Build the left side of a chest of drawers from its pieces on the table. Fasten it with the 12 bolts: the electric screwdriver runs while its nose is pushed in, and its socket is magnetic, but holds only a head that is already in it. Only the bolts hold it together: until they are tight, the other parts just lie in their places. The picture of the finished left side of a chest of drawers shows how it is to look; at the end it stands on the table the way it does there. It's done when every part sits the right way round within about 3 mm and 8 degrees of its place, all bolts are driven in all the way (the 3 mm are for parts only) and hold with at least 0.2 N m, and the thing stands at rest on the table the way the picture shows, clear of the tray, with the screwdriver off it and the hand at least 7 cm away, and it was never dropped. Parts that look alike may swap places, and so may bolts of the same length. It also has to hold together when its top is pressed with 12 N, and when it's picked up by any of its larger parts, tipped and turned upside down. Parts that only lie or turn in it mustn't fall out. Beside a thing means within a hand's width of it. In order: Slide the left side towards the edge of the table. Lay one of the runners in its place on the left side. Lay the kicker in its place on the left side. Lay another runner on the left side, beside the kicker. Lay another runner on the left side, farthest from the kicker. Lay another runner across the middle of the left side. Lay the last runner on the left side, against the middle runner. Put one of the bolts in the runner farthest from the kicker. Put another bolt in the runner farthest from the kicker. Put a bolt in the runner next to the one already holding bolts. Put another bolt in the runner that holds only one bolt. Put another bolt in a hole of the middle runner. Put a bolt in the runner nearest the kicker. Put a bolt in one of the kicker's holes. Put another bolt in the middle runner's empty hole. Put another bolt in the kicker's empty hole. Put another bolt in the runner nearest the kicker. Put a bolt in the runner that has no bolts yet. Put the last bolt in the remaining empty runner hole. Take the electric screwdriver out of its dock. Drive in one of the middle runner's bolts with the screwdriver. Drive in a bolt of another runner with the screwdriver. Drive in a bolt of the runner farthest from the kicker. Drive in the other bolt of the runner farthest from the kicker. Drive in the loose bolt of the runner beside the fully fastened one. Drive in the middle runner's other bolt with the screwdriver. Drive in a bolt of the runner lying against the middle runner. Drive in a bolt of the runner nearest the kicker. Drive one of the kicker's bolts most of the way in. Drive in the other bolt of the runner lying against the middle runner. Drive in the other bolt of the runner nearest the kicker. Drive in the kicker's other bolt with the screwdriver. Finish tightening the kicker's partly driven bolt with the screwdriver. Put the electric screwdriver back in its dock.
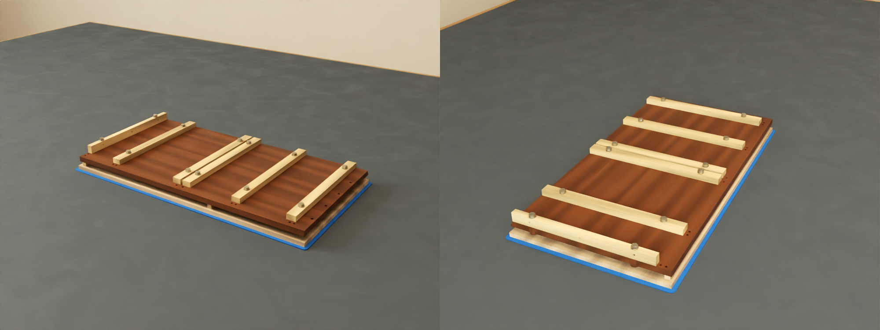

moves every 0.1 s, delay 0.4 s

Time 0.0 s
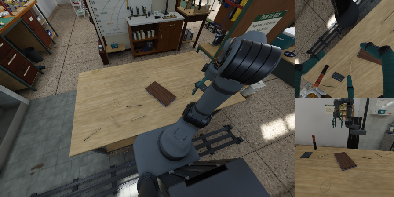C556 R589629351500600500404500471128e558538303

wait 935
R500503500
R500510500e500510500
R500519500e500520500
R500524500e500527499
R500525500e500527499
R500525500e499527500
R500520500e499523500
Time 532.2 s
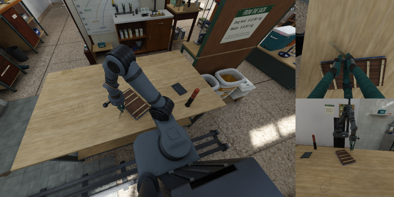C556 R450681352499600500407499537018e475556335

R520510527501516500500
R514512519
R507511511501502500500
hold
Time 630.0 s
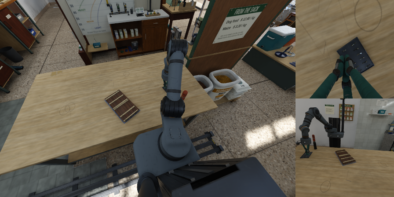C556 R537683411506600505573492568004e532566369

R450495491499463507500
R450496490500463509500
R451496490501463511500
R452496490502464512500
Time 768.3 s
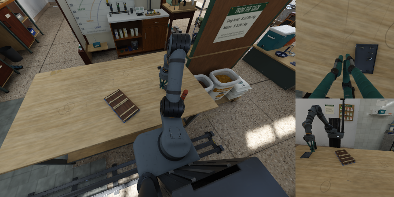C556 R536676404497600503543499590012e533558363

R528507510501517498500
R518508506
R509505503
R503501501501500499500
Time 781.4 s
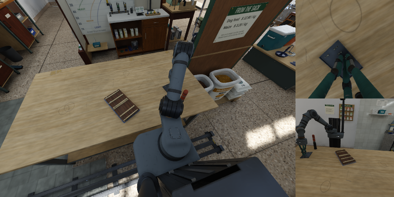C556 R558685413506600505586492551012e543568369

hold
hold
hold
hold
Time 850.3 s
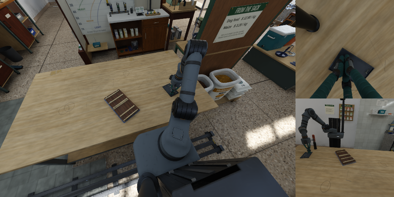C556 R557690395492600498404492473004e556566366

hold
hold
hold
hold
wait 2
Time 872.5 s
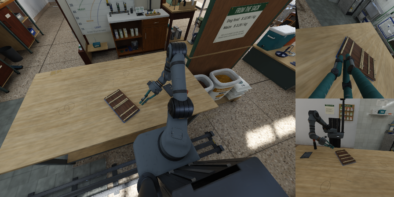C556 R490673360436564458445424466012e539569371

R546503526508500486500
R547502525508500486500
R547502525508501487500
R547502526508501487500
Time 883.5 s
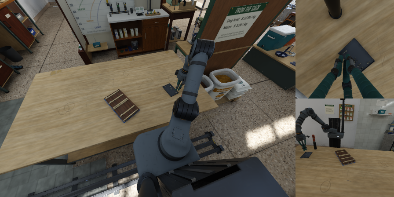C556 R569679400493600496413492451009e561564363

R501510485502473497500
R500512487502477497500
R499514491501486498500
R499512495500494499500
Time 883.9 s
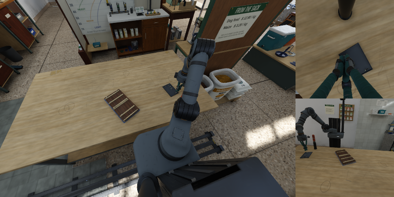C556 R569682396497600499430497428005e561562361

hold
R500501499500499500500
hold
hold
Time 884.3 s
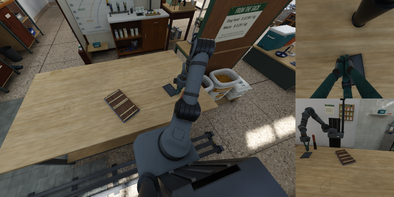C556 R568688392500600500450500414005e561563362

hold
hold
hold
hold
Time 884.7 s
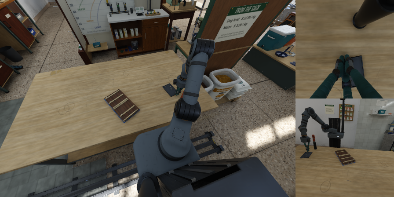C556 R569688392500600500450500413005e561563362

R500501500
R500503500
R500504500
R501504501
R501503501
R501502500
hold
R500500500
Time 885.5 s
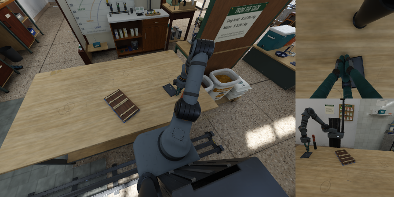C556 R569689392500600500450500413005e561564363

hold
hold
hold
hold
hold
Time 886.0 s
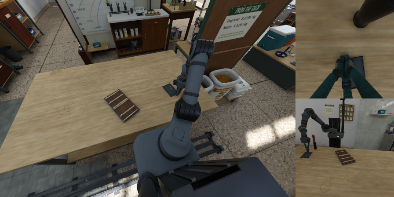C556 R569689392500600500450500413005e561565363

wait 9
R500500499
hold
R501500499
R500500501
R499500502
R498500503
R498500503
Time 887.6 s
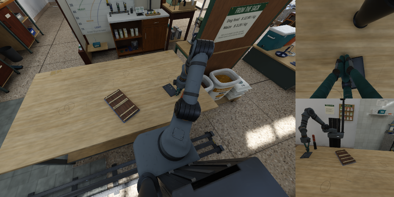C556 R569689392500600500450500413005e561565363

R498500502
R498500502
R499500503
R499500503
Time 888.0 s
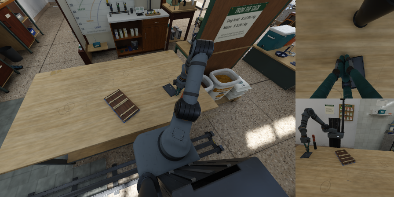C556 R568689393500600500450500413005e561565363

R499500503
R499500502
R499498500
R500494499500501500507
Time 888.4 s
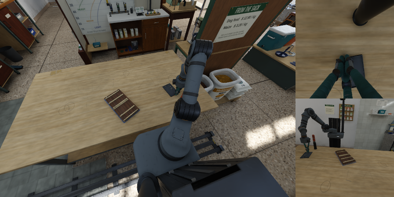C556 R568689394500600500450500413005e560565364

R500489500500504500500
R501487503500509501500
R501488507500518502500
R501491509499527502500
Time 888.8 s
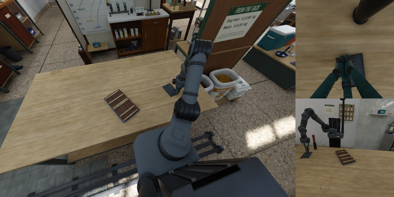C556 R567688394500600500450500414006e560564363

R500492510498533503500
R500493509498536503500
R501494508498534503500
R501495507498530502500
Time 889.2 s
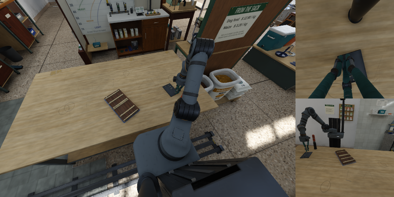C556 R568683397498600500429499429012e560563362

R500497506499524501500
R500499504499517501500
R500500502500508501500
hold
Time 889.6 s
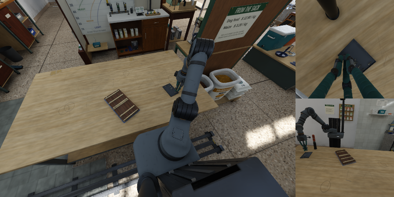C556 R568680400494600499404493472012e561564363

R501500500500500500500
hold
R500500500
hold
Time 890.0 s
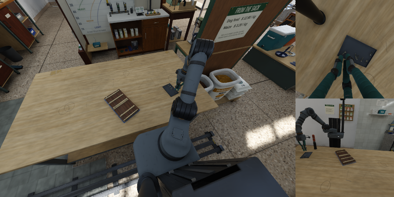C556 R568680401492600499401492487012e561564363

hold
hold
hold
hold
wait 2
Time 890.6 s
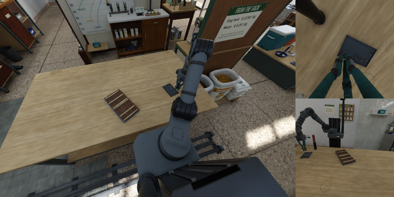C556 R568680401492600499401492487012e561564363

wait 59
R499501499
R498504498
R496508497
R494513497
R494516497
R497515498
R499510499
R500505500
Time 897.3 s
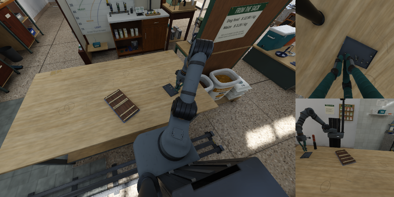C556 R566684400492600499401492487012e560565364

hold
hold
hold
hold
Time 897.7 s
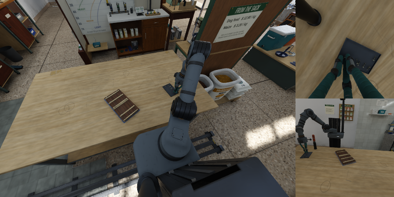C556 R566688400492600499401492487012e560568366

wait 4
R500501500
R500502501
R500504501
R500504501
R500504500
R500504500
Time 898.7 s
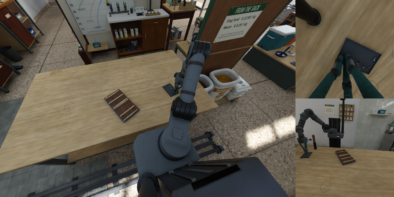C556 R566688400492600499401492487012e561568366

R500504499
R500500500
hold
hold
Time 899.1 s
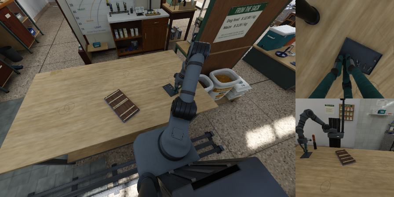C556 R566690400492600499401492487012e561569367

hold
hold
hold
hold
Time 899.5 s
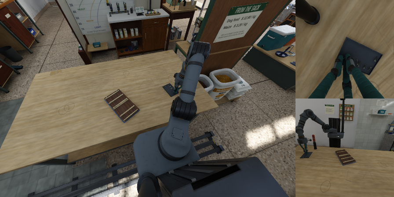C556 R566690400492600499401492487012e561569367

hold
hold
hold
R500500500500500500488
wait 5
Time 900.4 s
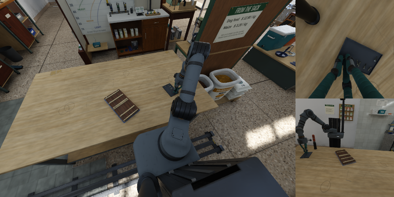C556 R566690400492600499401492487006e561569367

hold
hold
hold
hold
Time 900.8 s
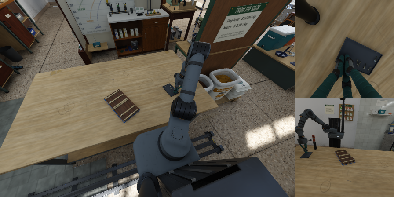C556 R566690400492600499401492487005e561569367

hold
hold
hold
hold
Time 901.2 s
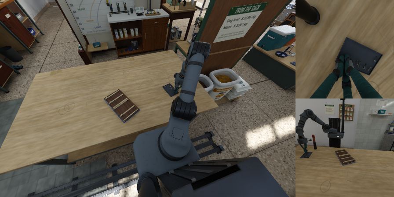C556 R566690400492600499401492487004e561569367

hold
hold
hold
hold
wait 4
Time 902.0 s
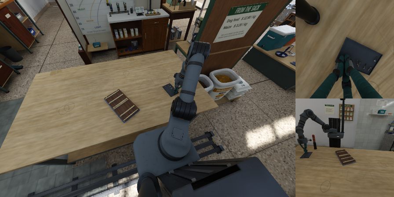C556 R566690400492600499401492487004e561569367

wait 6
R499495499
R497487498
R490480495499499501500
R480477490498498502500
R469479485495495504500
R461484481492492507500
R456488479490490510500
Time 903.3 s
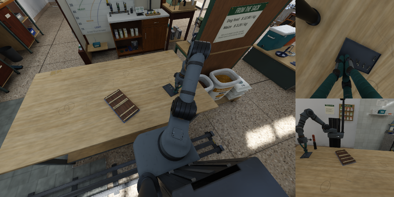C556 R565686399492600499401492487004e559565364

R454491478490490513500
R454493478490490514500
R455495478489489515500
R455496478489489516500
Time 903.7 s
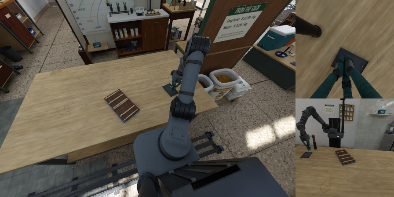C556 R548677392484598489404482478004e552560362

R454496478489490517500
R455496478490491517500
R455496477490491518500
R456495477490491519500
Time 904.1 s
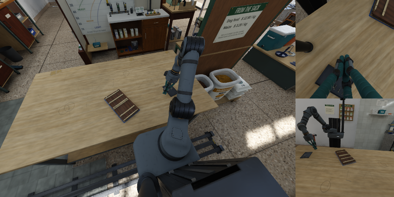C556 R531675383470591473413462468004e548564366

R456495477489492520500
R455496478490493520500
R455497478490494520500
R457499477490495520500
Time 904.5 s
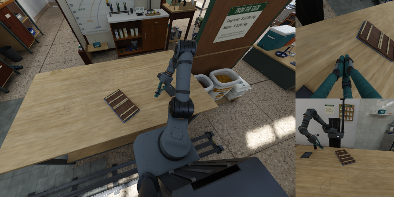C556 R510673372452573452434434465004e543571372

R457502477490496520500
R459506479492497517500
R463510482495498513500
R473514487497499508500
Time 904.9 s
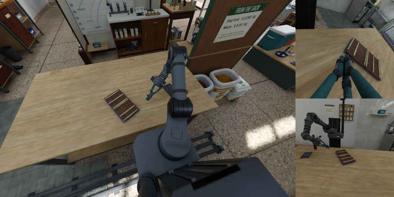C556 R490671363439549437460413471004e536584379

R484516492
R494513496
hold
R500501500
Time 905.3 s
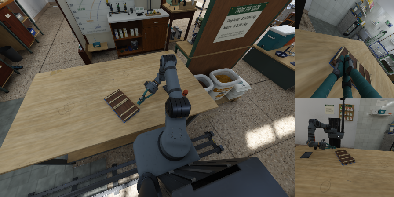C556 R475675355434529431480404479004e526599383

hold
hold
hold
hold
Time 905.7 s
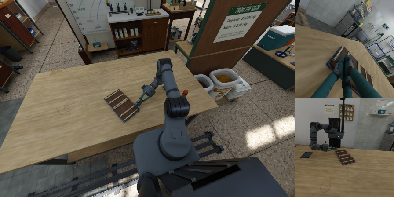C556 R473678354434529431480404479004e525602384

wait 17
R500501498
R500501496
R500501493
R500502490
R501503488
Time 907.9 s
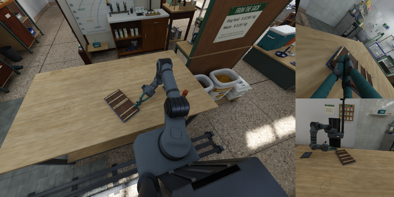C556 R473679353434529431480404478004e525602384

R501504488
R501505492
R501505495
R500503498
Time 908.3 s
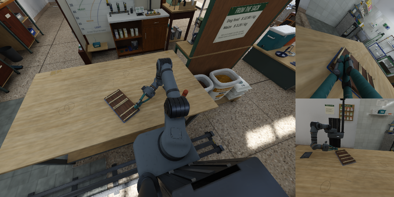C556 R473679350434529431480404479004e524601384

R500501499
hold
R500500500
hold
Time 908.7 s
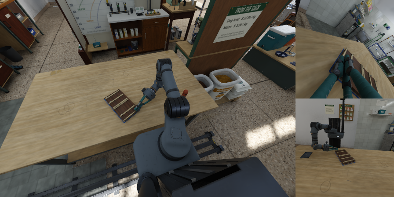C556 R473681347434529431480404479004e524603384

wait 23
R500501500
R500503500
R500505500
hold
hold
hold
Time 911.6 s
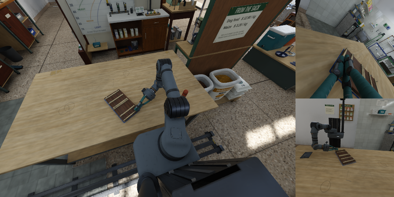C556 R473682347434529431480404479004e524603384

hold
hold
hold
hold
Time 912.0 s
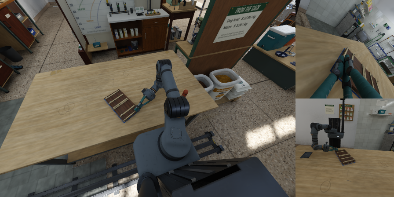C556 R473683347434529431480404479004e524604384

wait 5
R500499500500500500514
R500499500500500500503
R500499500500500500507
hold
R500499500
hold
hold
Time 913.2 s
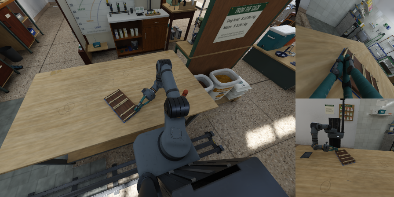C556 R473683347434530431480404478008e524604384

hold
R500499500
R500498500500500500504
R501497501
